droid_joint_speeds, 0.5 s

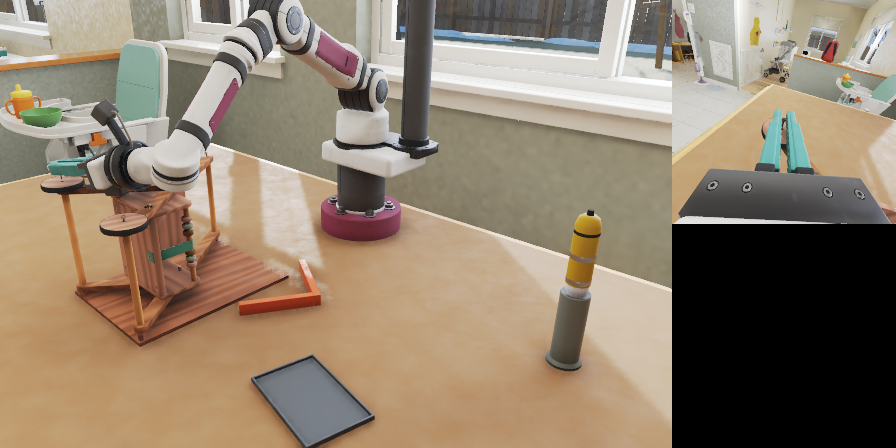R joints -11 56 77 -115 98 -84, 541 -136 988, 25 -96 -16, -96 -26 10, 6. Camera 865 758 1261, -66 -64 -40, -69 72 0

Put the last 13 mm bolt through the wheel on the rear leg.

[0.00, 0.02, 0.00, 0.00, 0.00, 0.02, 0.99]
